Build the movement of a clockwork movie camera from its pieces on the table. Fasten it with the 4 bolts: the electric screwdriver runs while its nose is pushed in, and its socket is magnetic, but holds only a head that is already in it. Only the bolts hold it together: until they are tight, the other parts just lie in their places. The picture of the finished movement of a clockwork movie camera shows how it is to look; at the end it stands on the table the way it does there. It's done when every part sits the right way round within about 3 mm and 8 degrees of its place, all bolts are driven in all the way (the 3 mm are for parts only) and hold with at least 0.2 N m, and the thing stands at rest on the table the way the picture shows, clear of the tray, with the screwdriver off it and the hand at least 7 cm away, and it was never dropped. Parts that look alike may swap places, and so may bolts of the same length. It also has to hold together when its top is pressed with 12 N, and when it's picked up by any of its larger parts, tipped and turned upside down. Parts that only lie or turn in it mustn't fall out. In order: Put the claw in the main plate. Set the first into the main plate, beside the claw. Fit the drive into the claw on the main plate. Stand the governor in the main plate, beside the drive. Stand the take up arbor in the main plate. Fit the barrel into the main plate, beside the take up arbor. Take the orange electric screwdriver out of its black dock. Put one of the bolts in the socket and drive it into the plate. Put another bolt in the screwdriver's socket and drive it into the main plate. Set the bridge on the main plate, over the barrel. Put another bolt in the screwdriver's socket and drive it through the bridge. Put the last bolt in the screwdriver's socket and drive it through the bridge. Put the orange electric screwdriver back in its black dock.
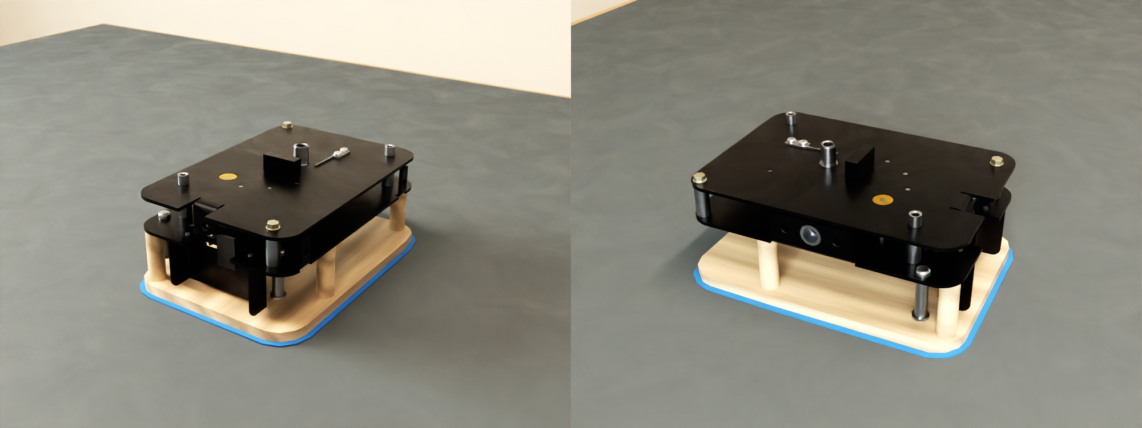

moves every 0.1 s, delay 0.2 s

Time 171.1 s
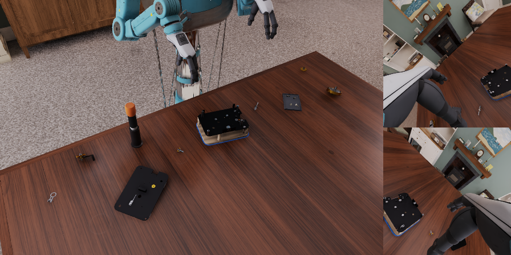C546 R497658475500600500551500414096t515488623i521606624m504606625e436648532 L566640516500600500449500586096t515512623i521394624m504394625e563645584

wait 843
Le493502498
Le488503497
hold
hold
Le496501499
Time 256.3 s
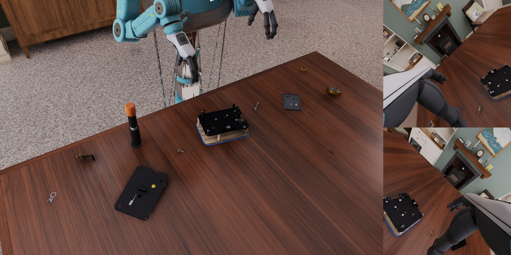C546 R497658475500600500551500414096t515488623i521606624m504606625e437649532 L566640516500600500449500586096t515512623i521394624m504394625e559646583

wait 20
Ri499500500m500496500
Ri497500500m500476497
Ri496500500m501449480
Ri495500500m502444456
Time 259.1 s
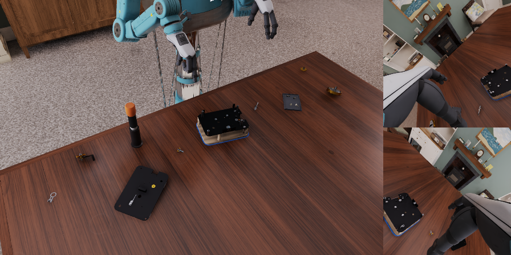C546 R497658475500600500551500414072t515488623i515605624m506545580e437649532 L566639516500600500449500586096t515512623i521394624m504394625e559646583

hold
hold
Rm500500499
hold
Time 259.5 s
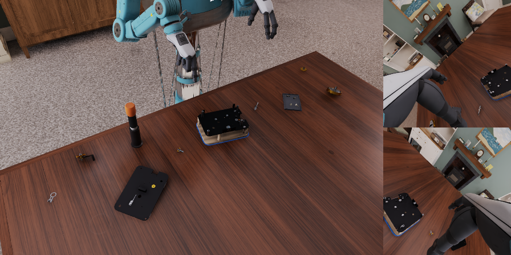C546 R497658475500600500551500414072t515488623i515605624m506543574e437649532 L566639516500600500449500586096t515512623i521394624m504394625e559646583

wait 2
R498500500t500504501i500491502
R492502498500498500500t500509502i500485502
R485504496499496499500t500511501i500484497
R477506493499494499500t500512500i500488493
R470508492499492498500t500510496i500490486
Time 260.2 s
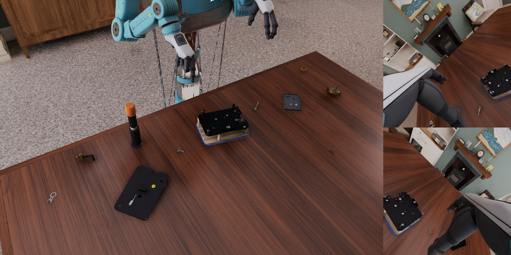C546 R494659474500600499553499415057t515495625i515591625m506543574e433649533 L566640516500600500449500586096t515512623i521394624m504394625e559646583

R465510491498491498500t500510491i501489486
R463511490498490498500t500513483i501490489
R462511490498490498500i501490495
R463512490498490498500t501511490i501491499
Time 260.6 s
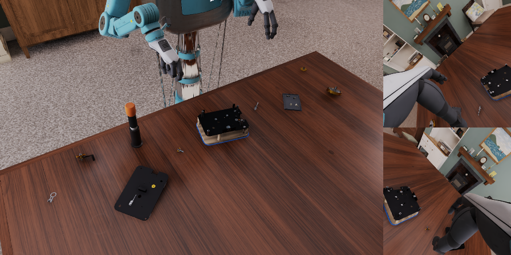C546 R480663470503600497564496424035t516510617i516577609m506543574e418645537 L566639516500600500449500586096t515512623i521394624m504394625e559646584

R462512490498490498500t501511496i501488500
R463511489498490498500t502511499i501495500
R466510490498491498500t501510500i501495500e484489505
R472509492498493499500t501507500
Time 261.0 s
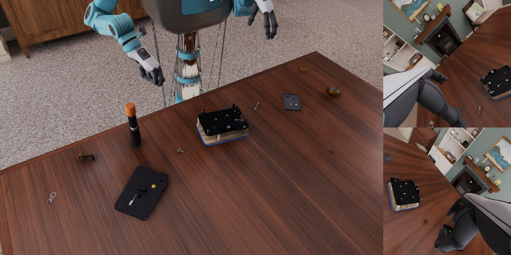C546 R463668466507600495575492435016t517523607i517565608m506543574e405639541 L566639516500600500449500586096t515512623i521394624m504394625e559647584

R480506495499495499500t500505500
R488504497500497500500t499498498i500496498
R495501498t500503497i501491496m500500497
R499500499t501509495i502487493
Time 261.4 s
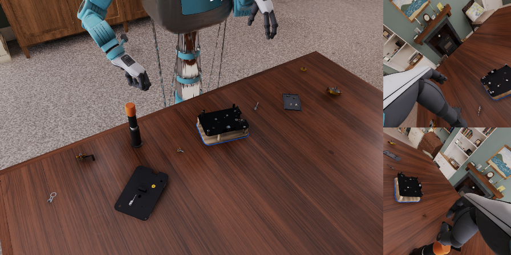C546 R454671463509599494580489441008t517530607i518563608m506543574e402636542 L566639516500600500449500586096t515512623i521394624m504394625e559646584

R500500500500500500500t501509496i502490495m500500497
Rt500499502i499507503m500500502
hold
hold
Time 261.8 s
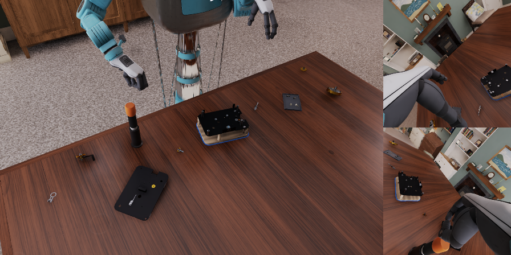C546 R454671463509599494580489441000t518537603i520553603m506543571e402636542 L566640516500600500449500586096t515512623i521394624m504394625e559646584

B500499500
Rm500500501 B499495502
B497488505
B496481507
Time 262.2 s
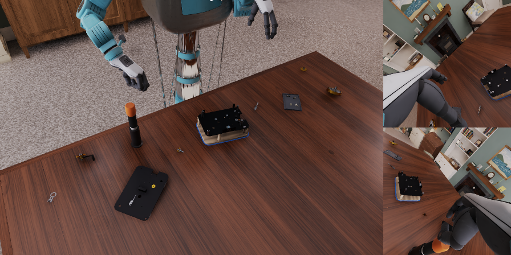C546 R454671463509599494580489442006t517532606i518563608m506543574e401636541 L566640516500600500449500586096t515512623i521394624m504394625e558646583

B494474509
B493467512
B492461514
B491456516
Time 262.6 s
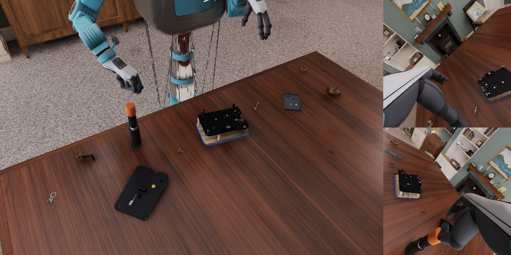C546 R447671458509599494582490444006t517532606i518563608m506543574e392636535 L557640515500600500447500585096t515512623i521394624m504394625e548646582

B489451518
B488446520
B488442522
B488439523
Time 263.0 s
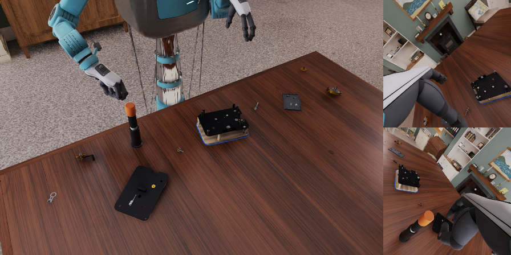C546 R433671448509599495585490449007t517532606i518563608m506543574e374636522 L540640511500600499442500581096t515512623i521394624m504394625e527646577

B487436523
B487434524
B486432525
B486432525
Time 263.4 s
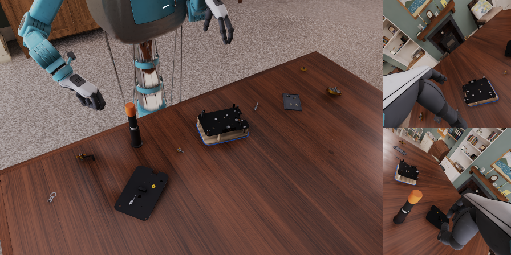C546 R416671433510599496589490455007t517532606i518563608m506543574e352636503 L518639504500600499436500577096t515512623i521394624m504394625e501646569

B486432525
B487433525
B487435524
B487437523
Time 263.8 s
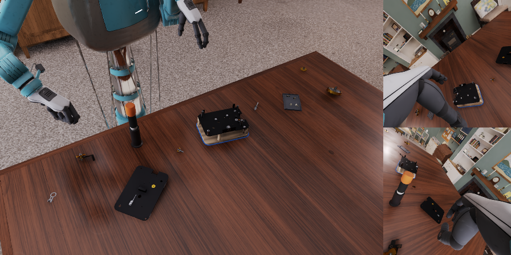C546 R399671416510599496592489462007t517532606i518563608m506543574e330636481 L496639495500600500430500572096t515512623i521394624m504394625e473646559

B487440522
B488444521
B489448519
B490453517
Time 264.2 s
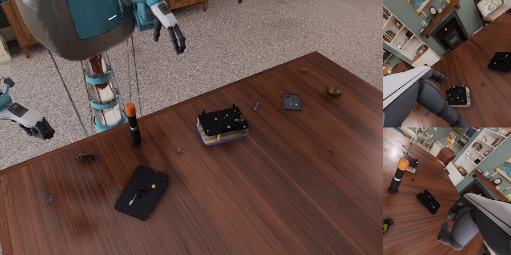C546 R386671401510599497594489469007t517532606i518563608m506543574e312636460 L476639486500600500425500567096t515512623i521394624m504394625e449646548

B492458515
B493464513
B493471511
B495477509
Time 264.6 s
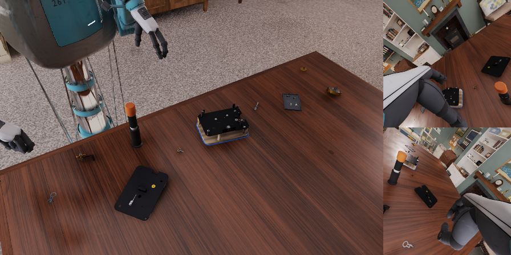C546 R377671389510599498596489473007t517532606i518563608m506543574e300636444 L463639478500600500422500563096t515512623i521394624m504394625e433646539

B496483507
B498490504
hold
hold
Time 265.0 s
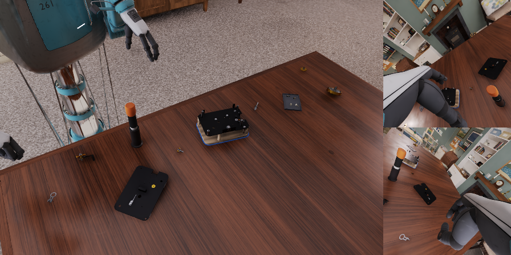C546 R373671384510599498596489475007t517532606i518563608m506543574e295636438 L457639475500600500421500561096t515512623i521394624m504394625e426646535

hold
hold
hold
hold
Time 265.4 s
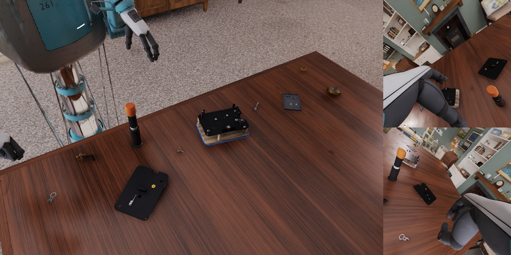C546 R374671384510599498596489475007t517532606i518563608m506543574e296636438 L458640475500600500421500561096t515512623i521394624m504394625e426646535

hold
hold
hold
hold
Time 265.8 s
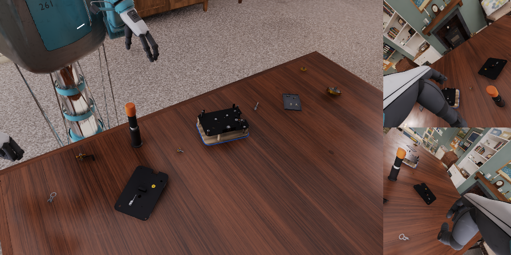C546 R374671384510599498596489475007t517532606i518563608m506543574e296636438 L458640475500600500421500561096t515512623i521394624m504394625e426646535

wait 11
R500503500
R501509501
R502518502
R502528502
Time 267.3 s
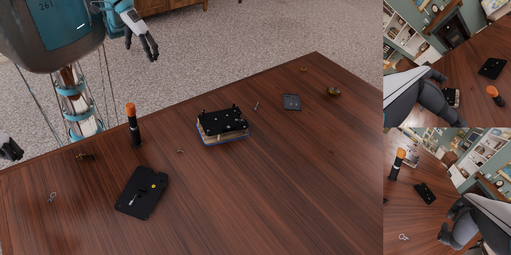C546 R374672384510599498596489475007t517532606i518563608m506543574e296636438 L458639475500600500421500561096t515512623i521394624m504394625e426646535

R502536502
R503541502
R503544501
R503545502
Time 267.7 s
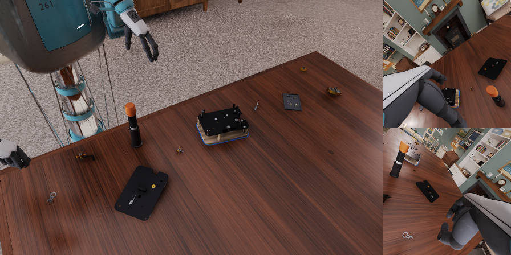C546 R374685385510599498596490476007t517532606i518563608m506543574e299640442 L458639475500600500421500561096t515512623i521394624m504394625e426646535

R503545503
R504544503
R504540503e519510505
R503535502
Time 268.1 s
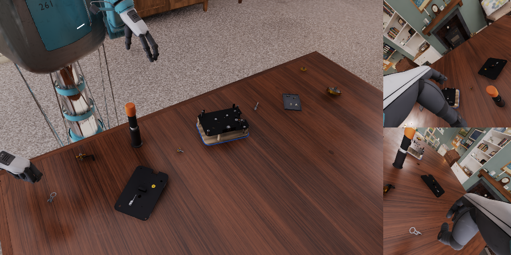C546 R376705386510599498596489476007t517532606i518563608m506543574e305644444 L458639475500600500421500561096t515512623i521394624m504394625e426646535

R502528502
R502520501
R501511500500500500500
hold
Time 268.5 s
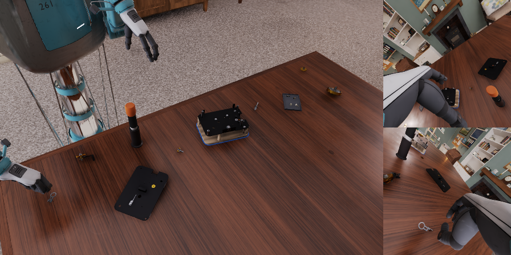C546 R377719387510599498596489476007t517532606i518563608m506543574e312646444 L458639475500600500421500561096t515512623i521394624m504394625e426646535

hold
hold
hold
hold
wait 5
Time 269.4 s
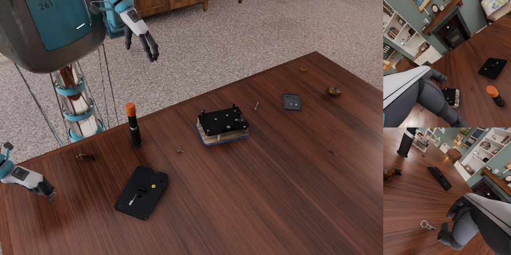C546 R377720387510599498596489476007t517532606i518563608m506543574e312647444 L458639475500600500421500561096t515512623i521394624m504394625e426646535

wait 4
R500505500
R501511500
R501516499
R501519498
R501520499
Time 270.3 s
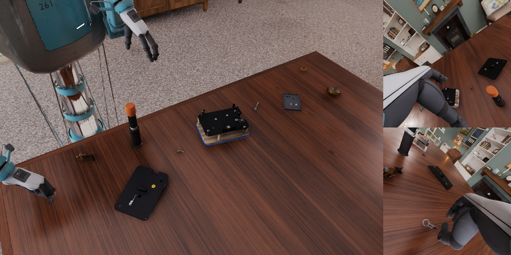C546 R378725386511599498596489476007t517532606i518563608m506543574e315647443 L458639475500600500421500561096t515512623i521394624m504394625e426646535

R501517500
R501514500499501500500
R501512500
R501510500500500500500
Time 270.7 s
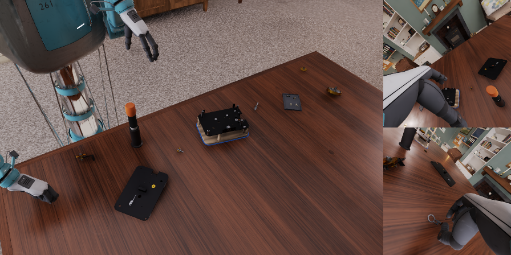C546 R378732386511599498596489476007t517532606i518563608m506543574e321648442 L458639475500600500421500561096t515512623i521394624m504394625e426646535

R501507500
R501504499
hold
hold
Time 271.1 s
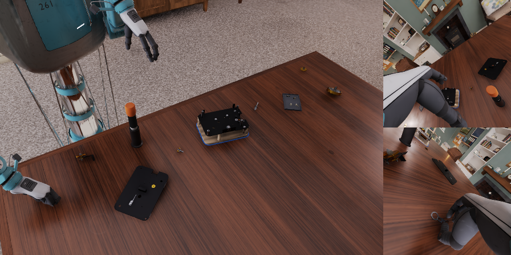C546 R379735386511599498596489476007t517532606i518563608m506543574e324648441 L458640475500600500421500561096t515512623i521394624m504394625e426646535

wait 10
Rt500501500i500499500
Rt500505500i500495500
hold
Ri500495500
Ri500495500
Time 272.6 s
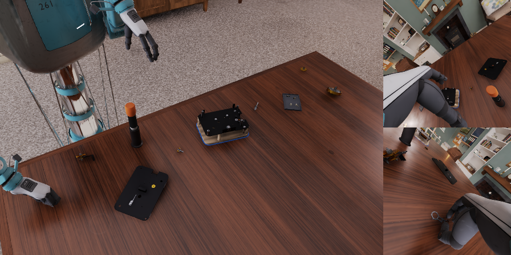C546 R378736386511599498596489476002t517535606i518560608m506543574e324648441 L458639475500600500421500561096t515512623i521394624m504394625e426646535

Ri500495500
Rt500501500i500495500
Rt500502500i500495500
Rt500503500
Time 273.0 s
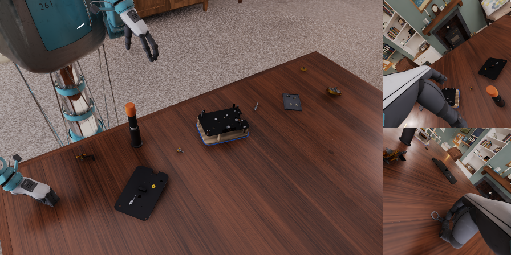C546 R378736386511599498596489476000t517537606i519555608m506543574e324648441 L458639475500600500421500561096t515512623i521394624m504394625e426646535

Rt500504500i500498499
Rt500500499
Rt501502498i501496497m500501499
Rt501504496i501493496m500500497
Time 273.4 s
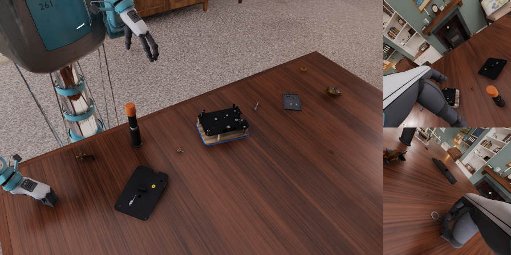C546 R379735386511599498596489476000t517539607i519553608m506543574e324648441 L458639475500600500421500561096t515512623i521394624m504394625e426646535

Rt501506496
Rt501506497i501494497m500500497
Rm500500497
Rm500500497
Rm500500497
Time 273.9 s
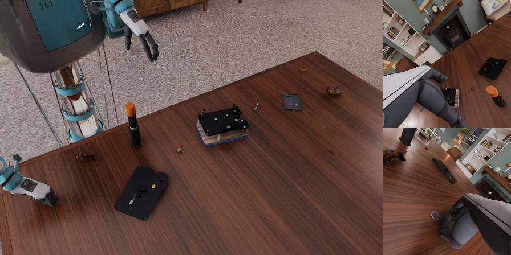C546 R378736386511599498596489476000t518538606i519551607m506543570e324648441 L458639475500600500421500561096t515512623i521394624m504394625e426646535

Rm500500497
Rm500500497
Rt501507497m500500497
Rm500500497
Rm500501498
Rm500501498
hold
Rm500501499
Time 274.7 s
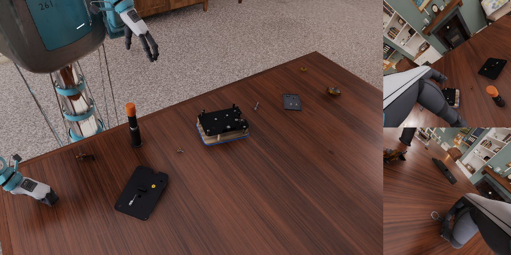C546 R378736386511599498596489476000t518539606i519551608m506544563e324648441 L458639475500600500421500561096t515512623i521394624m504394625e426646535

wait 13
Li499500500m500507500
Li497500500m500533494
Li495500500m501556473
Li495500500m502552456
Lm502530459
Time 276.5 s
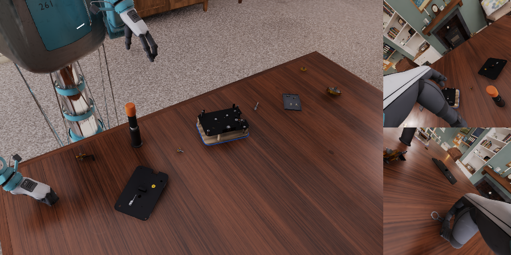C546 R378736386511599498596489476000t518539606i519551608m506545563e324648441 L458640475500600500421500561087t515512623i519394624m504426619e426646535

Lm502510476
hold
Lm500501494
Lm500500496
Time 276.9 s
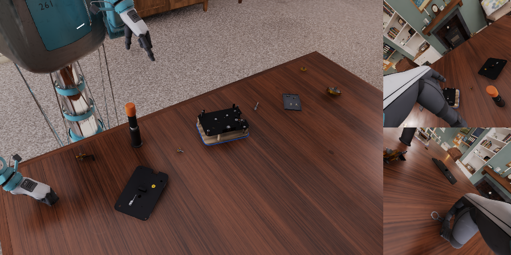C546 R378736386511599498596489476000t518539606i519551608m506545563e324648441 L458639475500600500421500561072t515512623i515395624m506457578e426646535

Rt501507496
hold
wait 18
R500498500 L500501500499500500500t500496501i500509502
R500492500 L501504499496499499500t500491502i500515502e500504508
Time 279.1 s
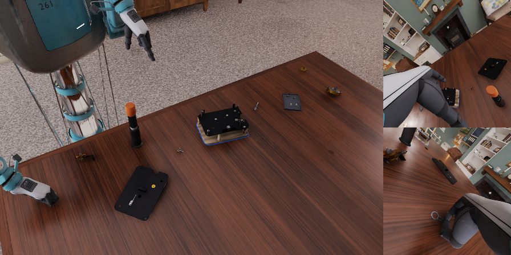C546 R378736386511599498596489476000t518539606i519551608m506545563e324648441 L458639475500600500421500561072t515512623i515395624m506457574e426646535

R500485500501501500500 L502507497492497498500t500489501i500516497e500507516
R503479498504502499500 L503510495488495498500t500488500i500512493e499509524
R505478496508504499500 L504513494485494498500t500490496i500510486e497509531
R508483494512506499500 L505515493484494498500t500490491i501511486e497509535
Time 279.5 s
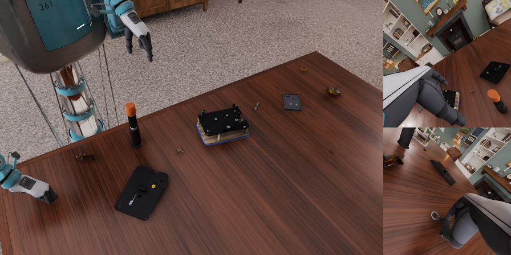C546 R379730386511599500596489474000t518539606i519551608m506545563e320648442 L459642473503599489418509557051t515501625i515413622m506457574e426649541

R510488493515508498500 L504517492483494498500t500487483i501510489e497507535
R510489493516508498500 L505519491483494501500i501510495e498505532
R510489493516508498500 L506520490484494504500t501489490i501508499e499503527
R511491496516508499500 L506521490485493507500t501489496e501501520
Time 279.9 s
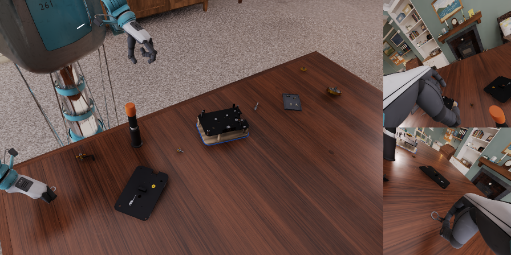C546 R383723384514597519592494462000t518539606i519551608m506545563e322646436 L461649469506594466414522546030t516486610i516426608m506457574e425652556

R513492498515508499500 L506521489486494510500t500497499i500503499m500500499e503500515
R514492501515508499500i501495497 L506522489488495512500t500492497i501509496m500500497e505499510
R516491504515508498500 L507522488489495513500t501488496i503514493e507498507
R519491508515508498500 L507521488490495514500t501487496m500500497e507498504
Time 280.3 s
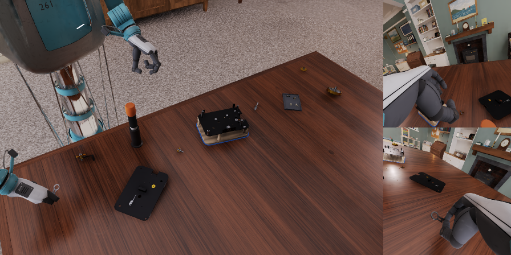C546 R389719384520590539587503450000t518539606i519551608m506545563e328644431 L463658463497585448407518533018t516478606i517433607m506457573e426652562

R521491511516508499500 L507520488490496515500t501502501i499493503m500500502
R522490513516508499500 L507520489490497515500e506499501
R522490514515508498500 L507520489491498515500
R522491515515508498500 L508519490492499515500
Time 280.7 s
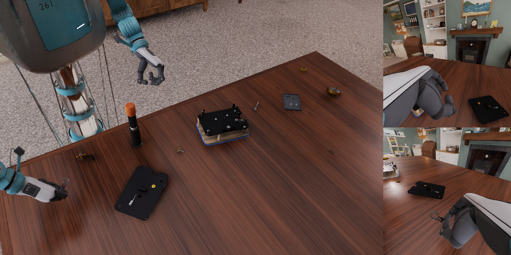C546 R398714389527578556580514442000t518539606i519551608m506545563e333644430 L466667458483574435403501526011t517472605i518435606m506457573e429652563

R523491515516508498500 L507518490492501516500
R523491515515508498500 L507517490492503516500t500500501
R523491515515508498500 L507516491492504515500
R523492517516508498500 L506515493492505515500
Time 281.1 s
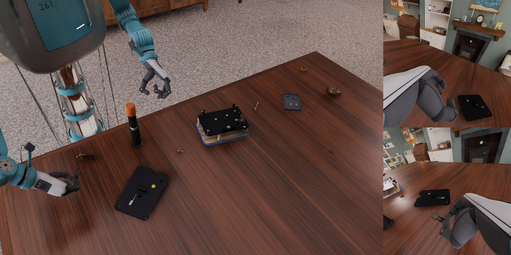C546 R408710396537563568573526437000t518539606i519551608m506545563e337645432 L468674453466560427406481528017t517475606i517431608m506457574e433650562

R523492518516508498500 L506515494493506515500
R523492519515508499500 L505514494494507515500
R524492519515508499500 L505513494494507515500
R525492521515508498500 L505512494494507515500
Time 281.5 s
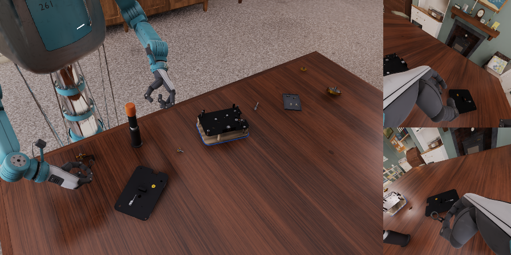C546 R419705404547545576566539436000t518539606i519551608m506545563e341647435 L470680450448542426415464539016t517475607i517431608m506457574e442646561

R526492522515508498500 L505510494495506513500
R526493524515508498500 L504507495496505509500e506493483
R527493526515508498500 L502504497497503506500
R530492527515508499500
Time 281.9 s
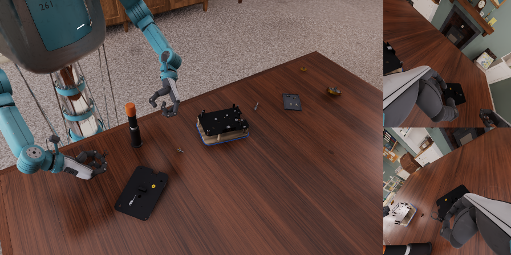C546 R430701413557526578559552439000t518539606i519551608m506545563e345649442 L472684447435525428427453549016t517475607i517431608m506457574e447643554

R532492528515508499500e511504517
R532492531514507498500e506503514 L500500500500500500500
R531492533514507498500e502502511
R531492533514507499500e503502510
